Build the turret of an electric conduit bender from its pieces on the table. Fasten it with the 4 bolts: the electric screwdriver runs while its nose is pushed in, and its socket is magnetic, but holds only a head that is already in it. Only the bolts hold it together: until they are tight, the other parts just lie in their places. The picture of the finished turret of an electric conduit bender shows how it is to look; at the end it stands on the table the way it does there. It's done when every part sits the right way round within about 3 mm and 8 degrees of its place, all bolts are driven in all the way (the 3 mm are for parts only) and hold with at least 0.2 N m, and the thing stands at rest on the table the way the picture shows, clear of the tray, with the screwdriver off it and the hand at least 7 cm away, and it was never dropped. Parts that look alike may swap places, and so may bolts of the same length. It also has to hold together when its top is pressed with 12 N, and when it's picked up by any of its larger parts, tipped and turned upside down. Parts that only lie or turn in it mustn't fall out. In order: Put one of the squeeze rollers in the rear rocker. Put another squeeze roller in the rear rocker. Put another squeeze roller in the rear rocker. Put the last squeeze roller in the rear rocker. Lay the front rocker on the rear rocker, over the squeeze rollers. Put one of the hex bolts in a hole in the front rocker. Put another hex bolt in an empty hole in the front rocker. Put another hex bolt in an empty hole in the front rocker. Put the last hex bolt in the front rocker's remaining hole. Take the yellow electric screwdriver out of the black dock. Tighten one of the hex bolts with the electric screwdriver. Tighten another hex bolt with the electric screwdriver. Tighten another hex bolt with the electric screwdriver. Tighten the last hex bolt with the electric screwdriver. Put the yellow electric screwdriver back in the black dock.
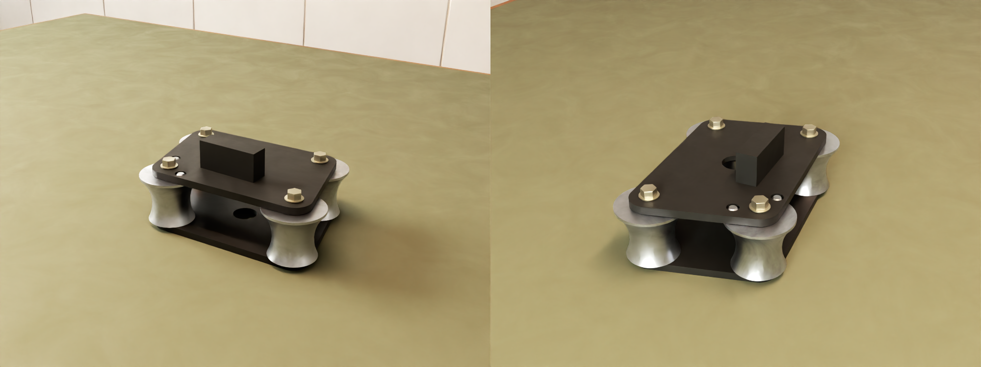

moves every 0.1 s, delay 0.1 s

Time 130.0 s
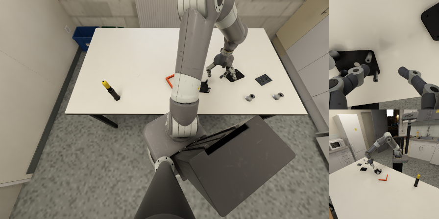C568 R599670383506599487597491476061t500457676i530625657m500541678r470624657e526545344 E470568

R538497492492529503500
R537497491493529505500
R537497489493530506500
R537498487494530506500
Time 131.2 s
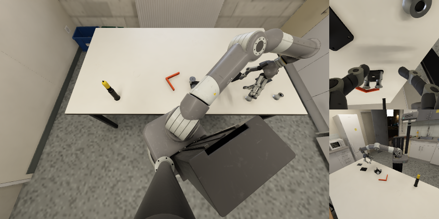C568 R643666364450586494496490401061t500457676i530625657m500541678r470624657e583582346 E470568

R527497476504530508500
R527497476505530508500
R526498476505530508500
R525500477505529507500
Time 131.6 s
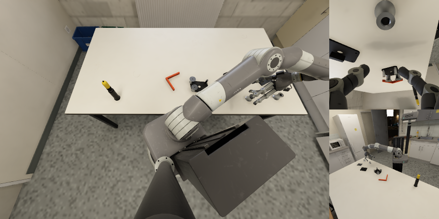C568 R654665354443579523452491413061t500457676i530625657m500541678r470624657e597587333 E470568

R520507481505524505500
R516516485505519503500
R510524490503513502500
R505526495502507501500
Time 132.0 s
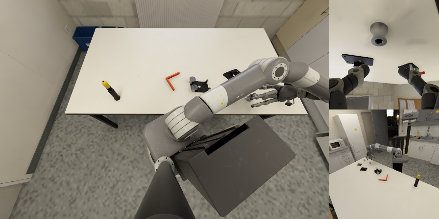C568 R663669347449572547426492433061t500457676i530625657m500541678r470624657e603592325 E470568

R501522498
R500515499
R499508500
hold
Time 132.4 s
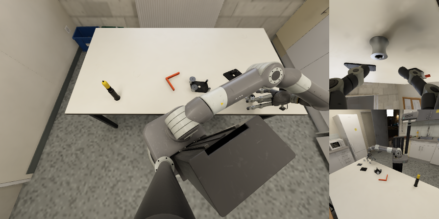C568 R664678347451571550424492436061t500457676i530625657m500541678r470624657e605598325 E470568

hold
hold
R500500500
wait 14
R502505501
R505512502
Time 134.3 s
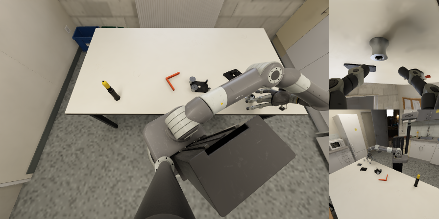C568 R664678347451571550424493436061t500457676i530625657m500541678r470624657e605598325 E470568

R506519502
R506522501
R504520501
R502515500
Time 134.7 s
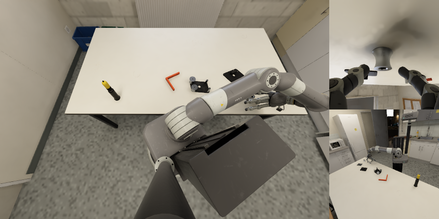C568 R666685348450571550424492435061t500457676i530625657m500541678r470624657e607605323 E470568

R500507500
hold
R500500500
Rt500502500m500498500
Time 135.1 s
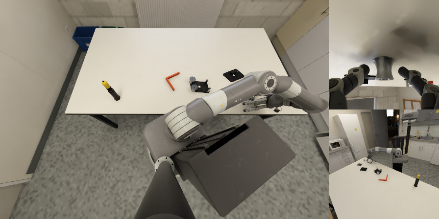C568 R667690348451571550424493436061t500457676i530625657m500541678r470624657e608608323 E470568

Rt500505500m500495500
Rm500495500
Rt500505500m500495500
Rt500505500m500494500
Rt500505500m500494500
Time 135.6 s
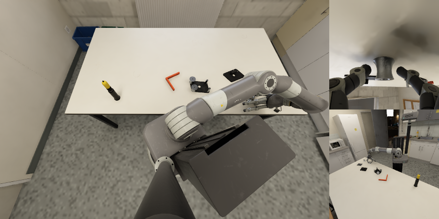C568 R667690348451571550424493436052t500461676i530625657m500537678r470624657e608608323 E470568

Rt500505500m500494500
Rt500505500m500494500
Rt500505500m500494500
Rt500505500m500494500
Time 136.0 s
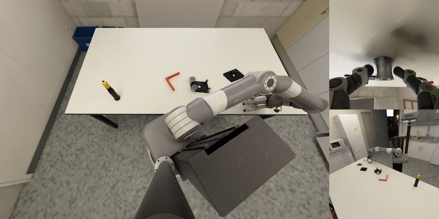C568 R667690348451571550424493436040t500466676i530625657m500529678r470624657e608608323 E470568

Rt500505500m500494500
Rt500505500m500499500
Rt500505500m500500499
Rt500501500m500497499
